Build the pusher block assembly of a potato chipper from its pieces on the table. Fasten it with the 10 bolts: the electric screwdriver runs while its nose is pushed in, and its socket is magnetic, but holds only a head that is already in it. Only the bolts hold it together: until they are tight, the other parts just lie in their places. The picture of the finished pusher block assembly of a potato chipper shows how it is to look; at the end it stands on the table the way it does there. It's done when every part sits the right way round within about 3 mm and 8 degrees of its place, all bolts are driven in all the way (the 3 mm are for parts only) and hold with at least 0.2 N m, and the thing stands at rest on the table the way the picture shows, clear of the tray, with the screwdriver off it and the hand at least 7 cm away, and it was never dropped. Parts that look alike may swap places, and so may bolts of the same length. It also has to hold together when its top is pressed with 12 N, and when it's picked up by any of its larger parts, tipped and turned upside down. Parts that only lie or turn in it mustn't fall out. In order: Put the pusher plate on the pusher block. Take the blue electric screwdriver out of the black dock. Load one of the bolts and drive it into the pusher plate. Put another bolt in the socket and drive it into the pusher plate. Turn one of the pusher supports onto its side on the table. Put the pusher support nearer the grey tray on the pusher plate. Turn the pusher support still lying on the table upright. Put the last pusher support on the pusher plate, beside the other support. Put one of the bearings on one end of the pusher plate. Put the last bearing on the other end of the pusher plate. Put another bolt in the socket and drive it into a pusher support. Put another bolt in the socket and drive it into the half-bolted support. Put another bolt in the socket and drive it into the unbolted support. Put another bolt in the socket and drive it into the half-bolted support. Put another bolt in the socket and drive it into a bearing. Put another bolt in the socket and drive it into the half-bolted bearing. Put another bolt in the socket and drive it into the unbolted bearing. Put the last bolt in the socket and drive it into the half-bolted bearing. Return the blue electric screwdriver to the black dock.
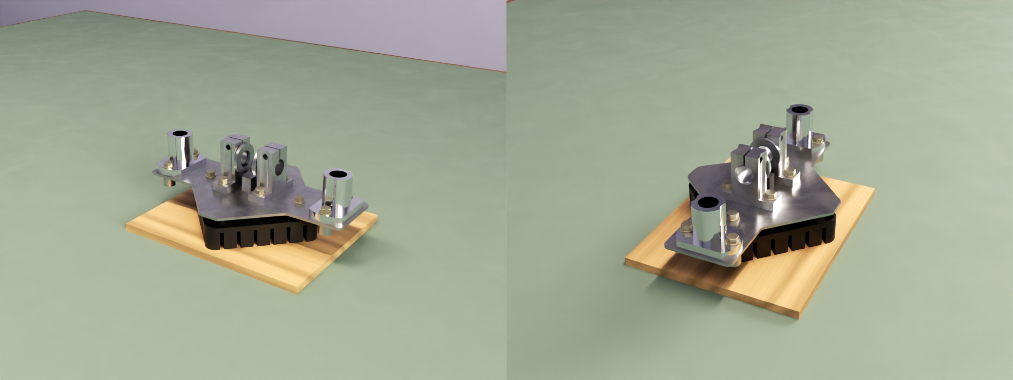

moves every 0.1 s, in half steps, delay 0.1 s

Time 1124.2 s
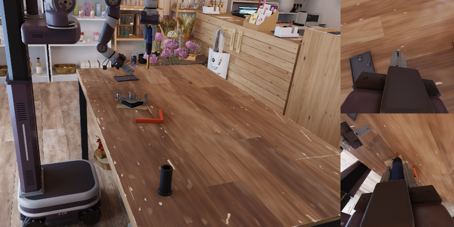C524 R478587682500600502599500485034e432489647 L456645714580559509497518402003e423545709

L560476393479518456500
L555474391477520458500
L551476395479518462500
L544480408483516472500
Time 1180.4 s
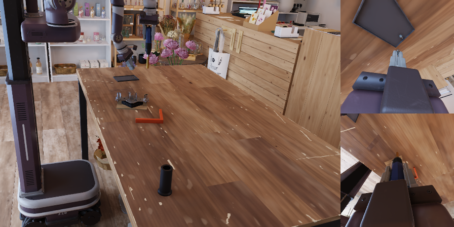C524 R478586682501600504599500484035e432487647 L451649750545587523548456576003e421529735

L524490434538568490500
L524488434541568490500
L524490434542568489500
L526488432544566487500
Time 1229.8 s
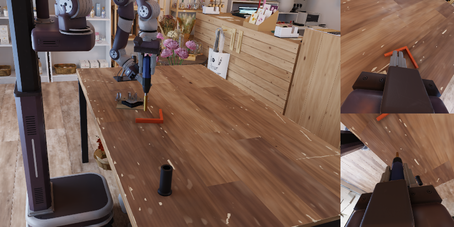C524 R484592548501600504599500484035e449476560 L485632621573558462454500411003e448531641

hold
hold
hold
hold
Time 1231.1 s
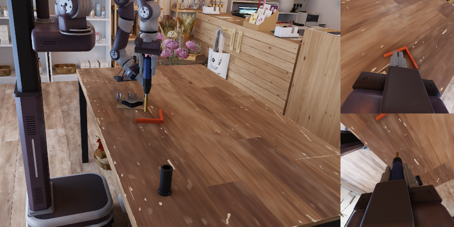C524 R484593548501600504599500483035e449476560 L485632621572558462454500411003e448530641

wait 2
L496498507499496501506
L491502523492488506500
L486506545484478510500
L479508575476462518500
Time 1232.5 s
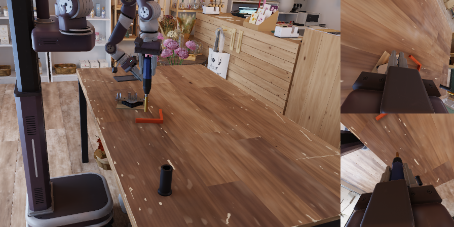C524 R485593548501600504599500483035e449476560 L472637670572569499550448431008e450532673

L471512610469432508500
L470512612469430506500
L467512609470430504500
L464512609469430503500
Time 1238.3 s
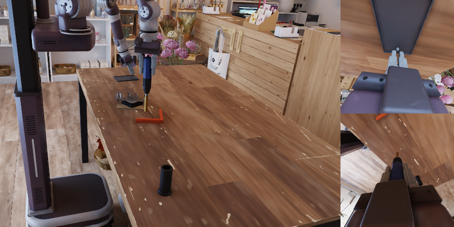C524 R484593548501600504599500483035e449476560 L451660762536593512467501594008e413545728

L520518506
L510518504
L504514504
L501510501
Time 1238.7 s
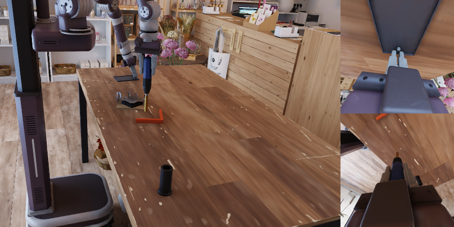C524 R484593548501600504599500483035e449476560 L454664763536593511467501594008e415550728

L500506500
hold
hold
L497498500500500500503
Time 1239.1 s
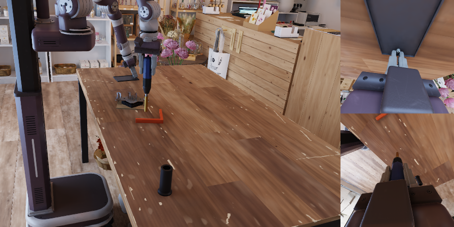C524 R484593548501600504599500483035e449476560 L454665763536593512467501594008e415551728

L497498500500500500503
L497500497500500500496
hold
hold
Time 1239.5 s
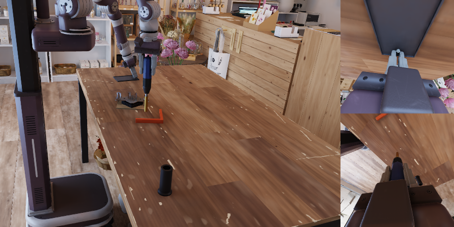C524 R484593548501600504599500483035e449476560 L454666763536593512467501594005e415551728

hold
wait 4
L497498497499500501500
L496498496494500506500
L493500493490502510500
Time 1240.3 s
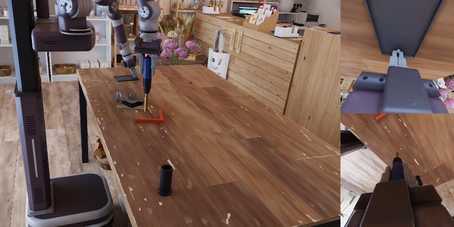C524 R484593548501600504599500483035e449476560 L454666763534594510467502594005e416551729

L489500491487502516500
L486502491489502523500
L486502494494500525500
L484502496499500524500
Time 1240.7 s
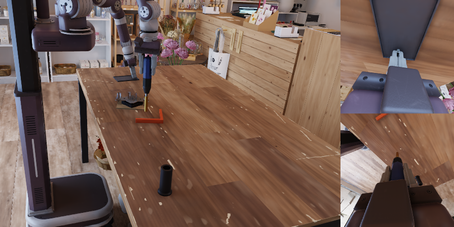C524 R484593548501600504599500483035e449476560 L452666762520598502468504595005e420550731

L489500497501500518500
L493500499503500511500
L497498500503500506500
L497498500
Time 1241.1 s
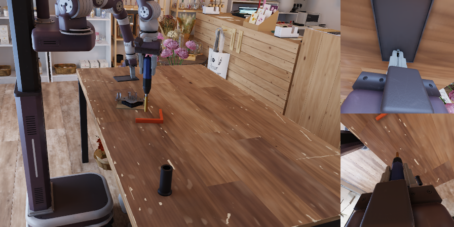C524 R484593548501600504599500483035e449476560 L450667761510599503468500595005e422550729

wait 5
L497500500
hold
hold
L499500499500500500495
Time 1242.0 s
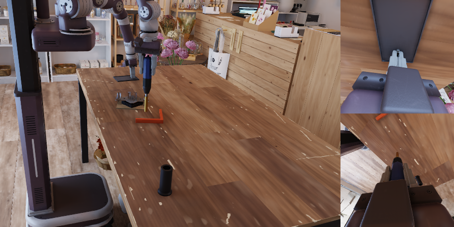C524 R484593548501600504599500483035e449476560 L450667761510599504468500595005e422551729

hold
hold
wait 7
L499494499
L497482500
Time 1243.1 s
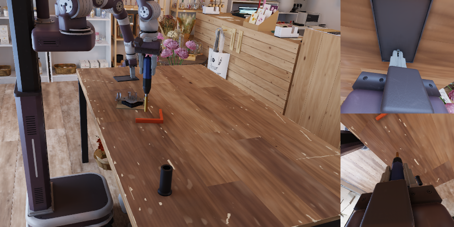C524 R484593548501600504599500483035e449476560 L450666761510599503468500595003e422550729

L499466501
L497452500
L499448499
L500456497
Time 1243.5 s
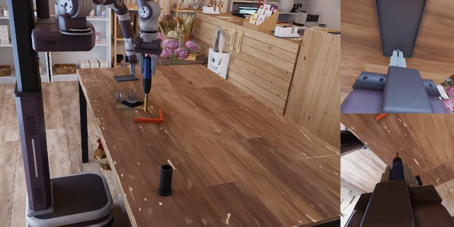C524 R484593548501600504599500483035e449476560 L450658761510599504468500595003e423541730

L500472497
L499488499
hold
hold
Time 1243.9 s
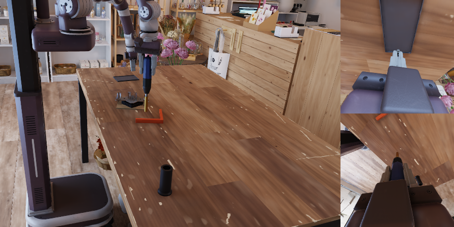C524 R484593548501600504599500483035e449476560 L450654761510599503468500595003e423537730

hold
B500501500
B497509500
B492523500
B488537500
B484548500
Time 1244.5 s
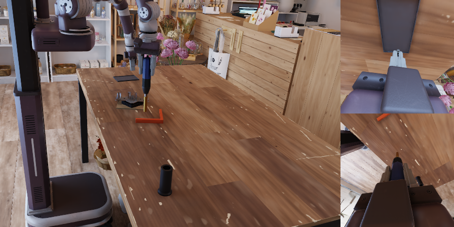C524 R481594551500600505599500483035e443476567 L447654765509599504468499595003e417538737

B482554501
B482555501
B484550500
B486542500
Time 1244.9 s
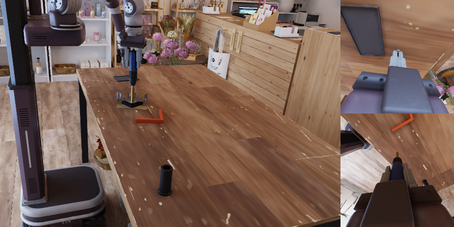C524 R465592572501600504599499484035e429476585 L430655786510599503468500595003e402537756

B491528500
B495514500
hold
hold
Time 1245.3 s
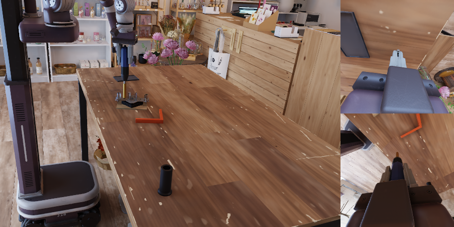C524 R458592581501600504599499484035e424477591 L424655794510599503468500595003e398537762

hold
hold
hold
hold
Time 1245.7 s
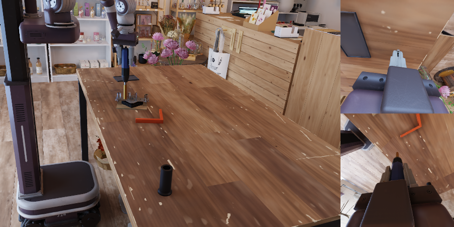C524 R459593580501600504599500484035e424476591 L424654793510599504468500595003e397537762

hold
hold
hold
hold
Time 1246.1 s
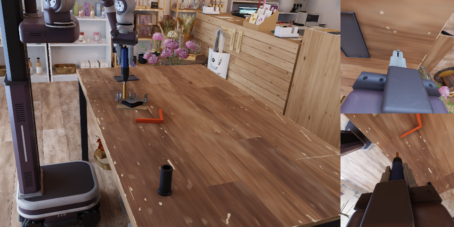C524 R459593580501600504599500484035e424476592 L424654793510599504468500595003e397537762

hold
hold
hold
hold
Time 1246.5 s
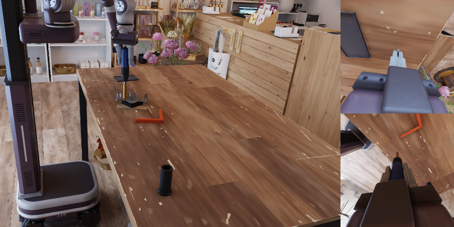C524 R459593580501600504599500484035e424476592 L424654793510599504468500595003e397537762

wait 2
R499496507 L497496500503504500500
R500496517 L497492500504512501500
R503494537 L499488501508522503500
R507490558 L499488501510530504500
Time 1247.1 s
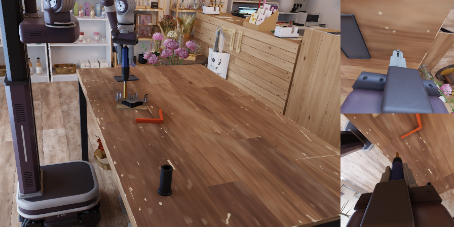C524 R459593584501600504599500484035e424476594 L424653793509599506476496597003e398536762

R511490574 L497486503510530504500
R514490588 L497484500508522503500
R515490592 L500480503518512493500
R517492593 L504476507533504479500
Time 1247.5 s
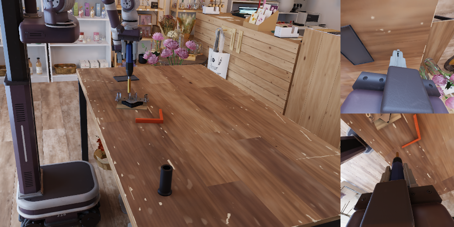C524 R463591602501600503599500484035e425475603 L424650794511598514492487599003e399531761

R514494591 L506470508542502469500
R514492591 L506468508545500466500e492488489
R514490591e507504547 L510474496534508477500
R514488593 L513482479521518493500
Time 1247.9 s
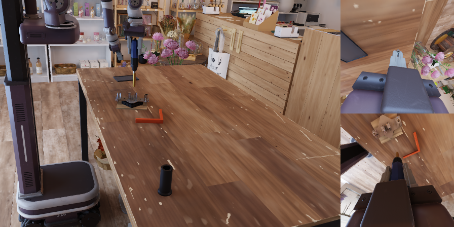C524 R466591621501600503599500484035e426476614 L426645795530586541490461591003e398528759

R517488593 L523486460521534501500
R513494592 L528494435527552507500
R514490593 L536490419534562511500
R518486595 L538490411538566510500
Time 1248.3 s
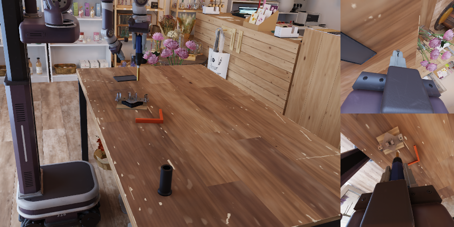C524 R469589641501600503599500484035e428477624 L432643783541580545522444580003e404527753

R518486592 L540492410540568509500
R517488593 L538494405540568509500
R517490593 L540494404541566507500
R518490592 L544494403544566504500
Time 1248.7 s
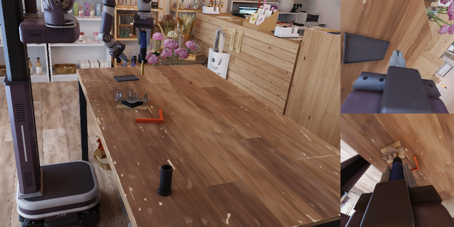C524 R473587661501600503599500484035e430481634 L441641764557570543557429541003e411532743

R518488583 L545494401545566503500
R515490575 L544494400547564502500
R511490559 L544492394548564500500
R506494540 L541494394548562497500
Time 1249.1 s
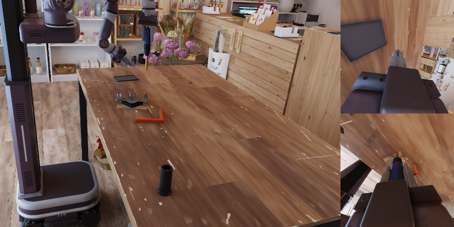C524 R477586677501600503599500484035e432486643 L450640744574559533565426486003e418539729

R503496523 L541494394551560494500
R500494514 L543496393552560493500
R500494508 L544494391552558490500
R499494504 L541494391555556487500
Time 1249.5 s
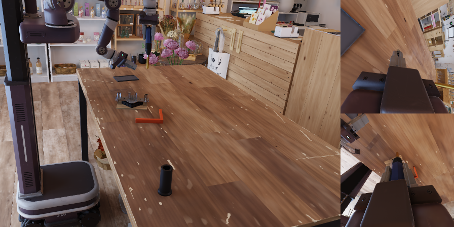C524 R477586681501600504599499484035e432488645 L460639721587545518545439435003e422546714

L538492394557554483500
L538490397555552482500
L541488394557548480500
L543488393558544476500
